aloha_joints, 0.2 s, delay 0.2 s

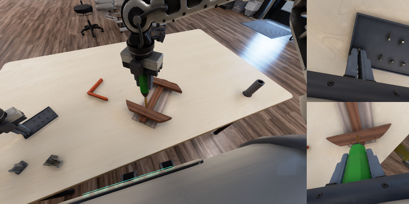R joints 113 24 -110 108 -73 74 116, 388 -59 219, 0 0 -100, -62 -78 0, 33. L joints 66 67 -90 69 -94 68 42, 431 504 15, -4 5 -100, 62 -78 -6, 4. Torso joints 404. Base. Head -15 55. Camera 110 -19 506, 55 -15 -82, -26 -97 0
[1.149, 1.161, -1.570, 1.203, -1.636, 1.190, 0.735, 0.04, 1.972, 0.427, -1.923, 1.890, -1.272, 1.296, 2.033, 0.30, 0.404, 0.000, 0.000, 0.000, -0.261, 0.960]

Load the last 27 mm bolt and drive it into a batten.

[1.129, 1.177, -1.551, 1.184, -1.581, 1.151, 0.678, 0.06, 1.966, 0.422, -1.925, 1.886, -1.276, 1.293, 2.034, 0.00, 0.404, 0.000, 0.000, 0.000, -0.259, 0.960]
